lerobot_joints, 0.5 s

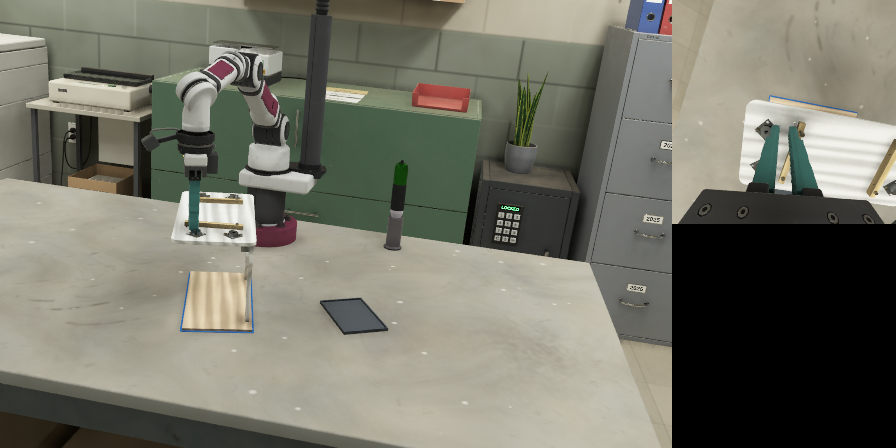R joints 0 50 49 -29 98 -144, 529 3 207, 0 0 -100, -92 -40 0, 13. Camera 1778 473 669, -94 -15 -32, -19 98 9
{"j1.pos": -0.1, "j2.pos": 49.7, "j3.pos": 48.9, "j4.pos": -29.3, "j5.pos": 97.9, "j6.pos": -143.6, "grip.pos": 16}

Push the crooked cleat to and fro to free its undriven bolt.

{"j1.pos": -0.1, "j2.pos": 49.7, "j3.pos": 48.9, "j4.pos": -29.1, "j5.pos": 97.5, "j6.pos": -143.5, "grip.pos": 24}
